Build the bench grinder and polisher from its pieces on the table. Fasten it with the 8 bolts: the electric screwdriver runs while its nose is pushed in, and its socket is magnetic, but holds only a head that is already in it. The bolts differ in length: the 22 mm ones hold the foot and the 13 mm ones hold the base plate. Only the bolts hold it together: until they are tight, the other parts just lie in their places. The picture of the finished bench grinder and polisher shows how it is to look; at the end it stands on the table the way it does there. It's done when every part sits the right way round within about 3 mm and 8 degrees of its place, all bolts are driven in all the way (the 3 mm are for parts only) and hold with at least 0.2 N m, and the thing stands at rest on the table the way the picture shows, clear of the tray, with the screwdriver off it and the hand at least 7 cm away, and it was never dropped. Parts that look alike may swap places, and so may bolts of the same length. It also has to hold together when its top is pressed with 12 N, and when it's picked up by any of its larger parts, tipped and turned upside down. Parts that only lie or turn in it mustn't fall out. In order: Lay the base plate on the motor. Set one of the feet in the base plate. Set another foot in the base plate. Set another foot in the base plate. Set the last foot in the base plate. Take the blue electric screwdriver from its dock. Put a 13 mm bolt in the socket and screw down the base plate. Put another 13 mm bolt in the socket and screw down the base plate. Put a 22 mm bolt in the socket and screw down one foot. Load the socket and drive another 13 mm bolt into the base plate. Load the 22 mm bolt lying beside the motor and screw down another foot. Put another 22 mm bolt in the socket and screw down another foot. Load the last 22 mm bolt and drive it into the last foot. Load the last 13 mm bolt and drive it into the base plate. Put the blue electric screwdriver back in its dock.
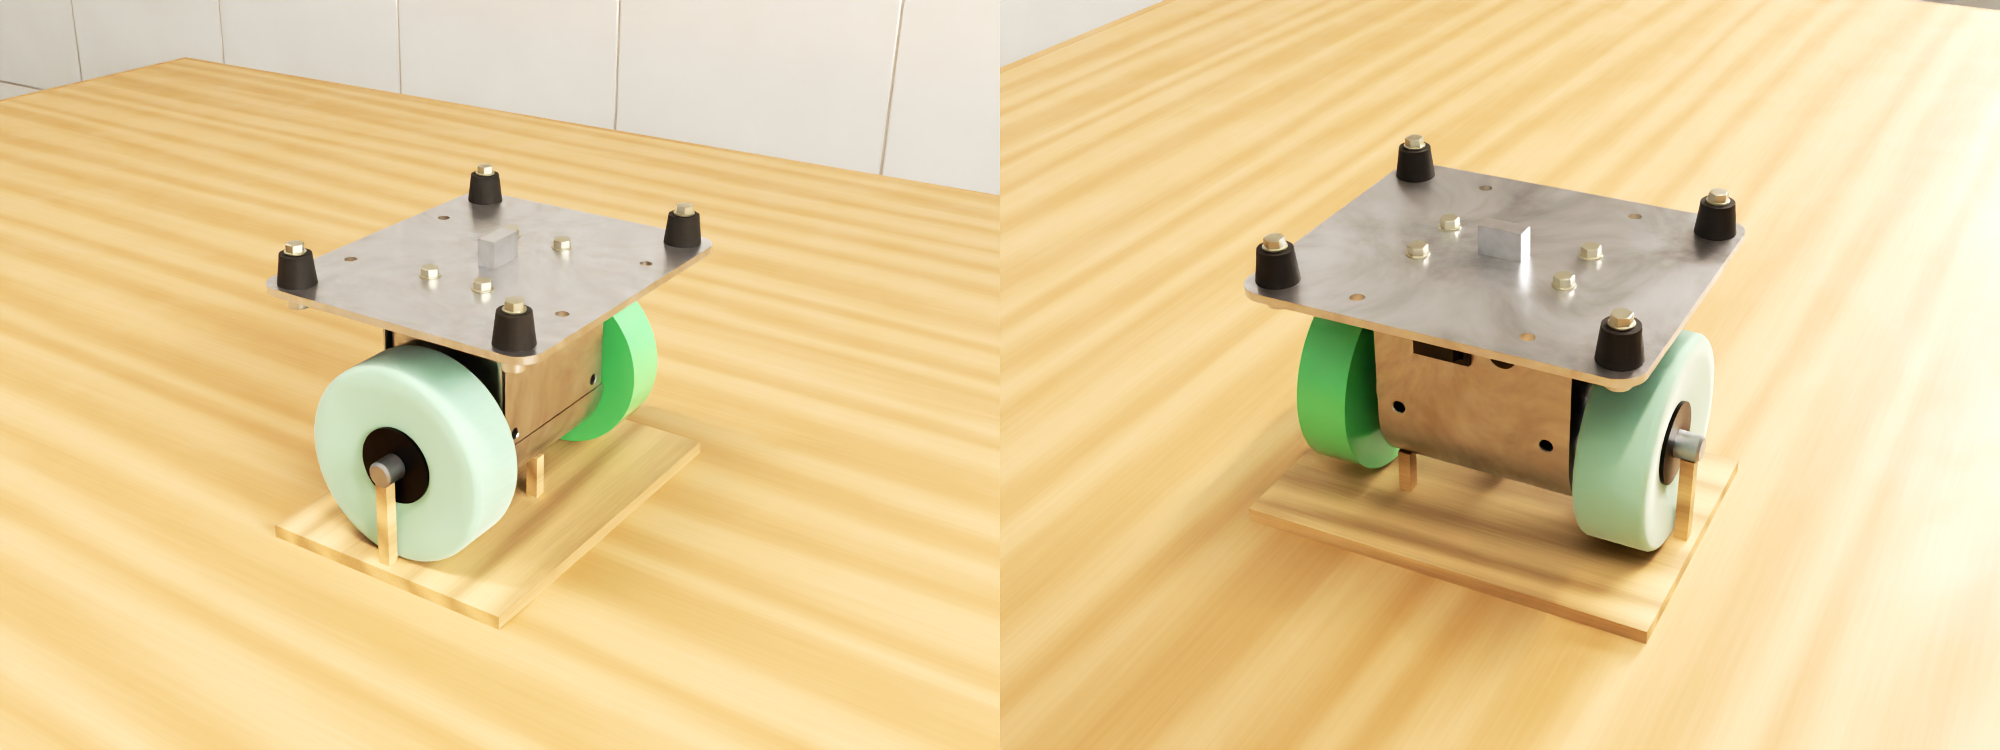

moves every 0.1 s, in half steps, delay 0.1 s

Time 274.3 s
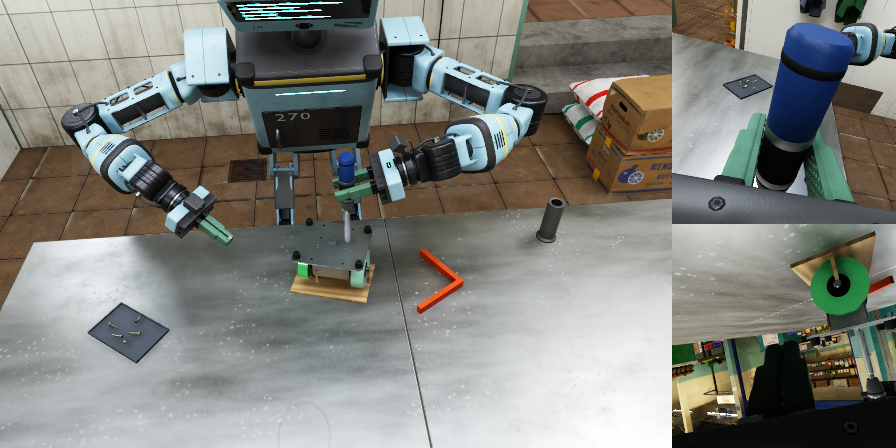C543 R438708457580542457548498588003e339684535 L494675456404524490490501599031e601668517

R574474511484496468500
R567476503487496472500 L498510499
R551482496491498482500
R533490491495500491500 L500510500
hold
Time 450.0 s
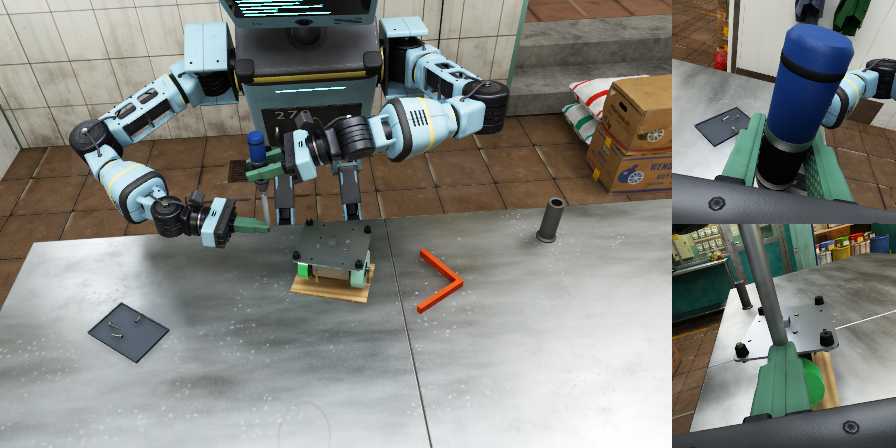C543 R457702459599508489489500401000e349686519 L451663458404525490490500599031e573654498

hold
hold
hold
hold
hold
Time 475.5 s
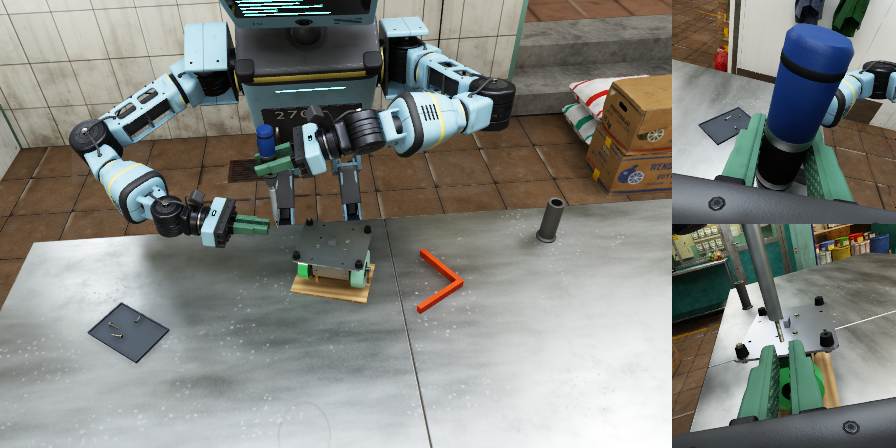C543 R457702459599508489489500401010e349686519 L456660458404525490490500599031e577654500

hold
hold
hold
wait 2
R495502497501500503503 L505496498
R483506490501500507500 L518486495
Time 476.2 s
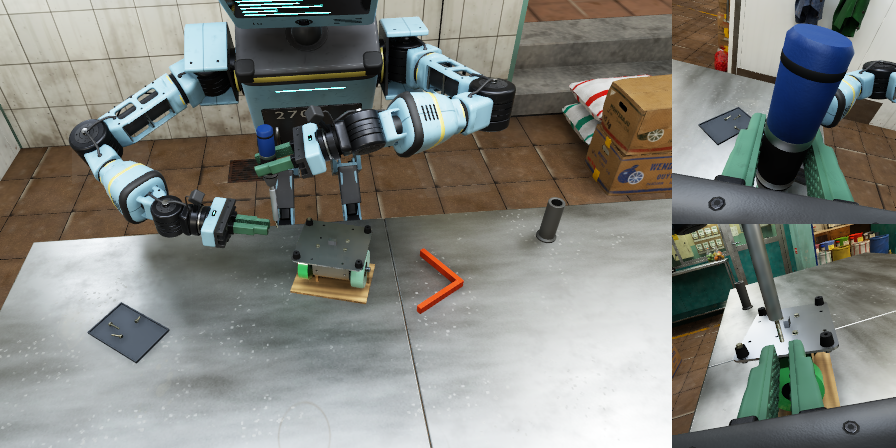C543 R457702459599508489489500401012e349686519 L456660458404525490490500599031e577654500

R467510482501502516496 L536482491
R450518474503504526500 L557488479
R439520466504504533500 L572494466
R431524463506504538500 L583500458
R428526461506504538500 L589500454
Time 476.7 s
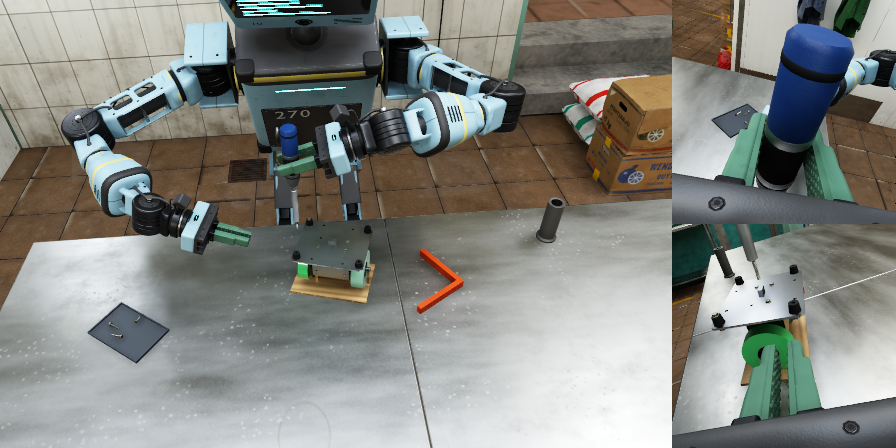C543 R445706452595529487487499401008e347678519 L470657453404525490490500599031e583657503

R425526462506504538500 L591500455e529516518
R427524463506504538500 L588500456
R427522463506506538500 L583504458
R424526464508506539500 L573514464
R423524461508506539500e512470479 L553526472
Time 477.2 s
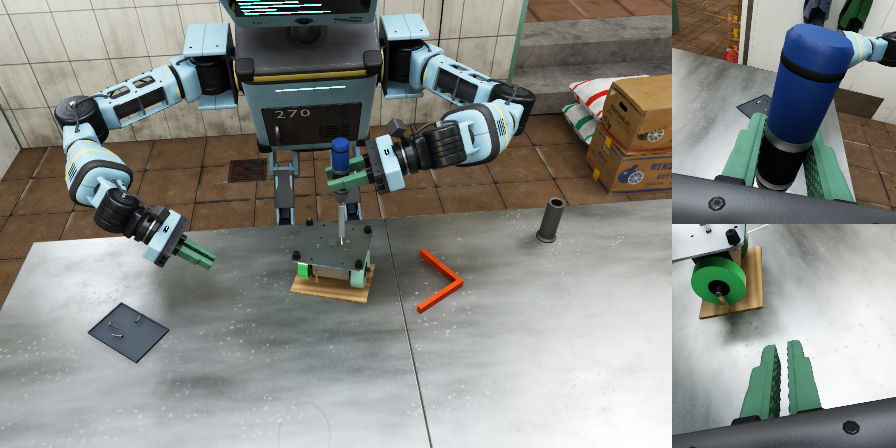C543 R425712442578560486482499402008e347669518 L493658441404525490490501600031e590662507

R425522462509504537500 L533534483
R425520462509504537500 L515536492
R423520461509504537500 L505526498
R423520461508504539500 L500516500
R424522464508506539500
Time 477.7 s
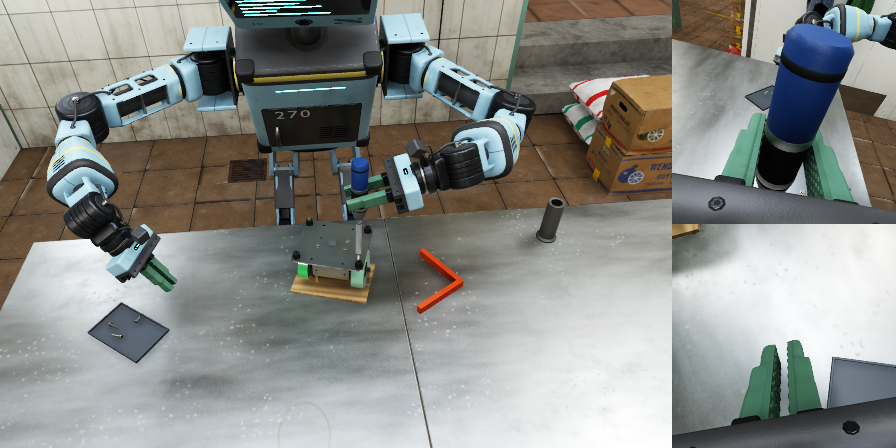C543 R405718431552584489478500402008e351663511 L499666438404525490490501600031e592667508

R424522464509506537500e535482464
R423524465509504537500 L500498500
R425528466509504537500
R429534468509504536500
R436540471509504536500
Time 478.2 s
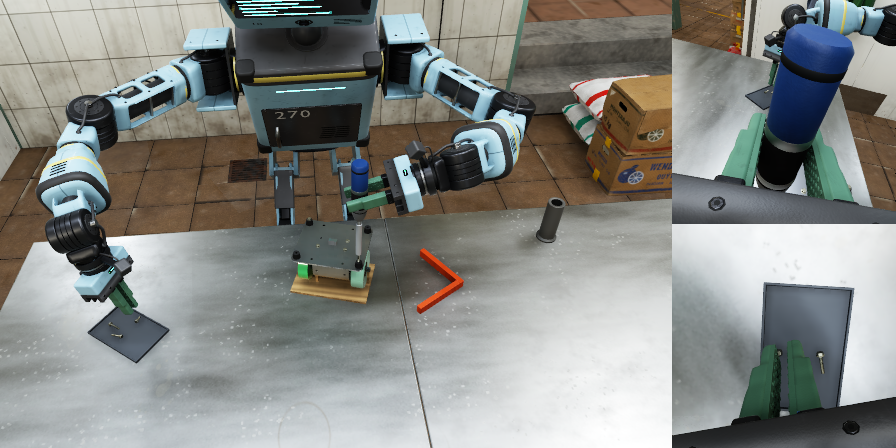C543 R382726421517598495473500404008e364660499 L499666438404525490490501600031e592668508

R449542478509504531500
R470540488506502520500
R487532494503500512500
hold
hold
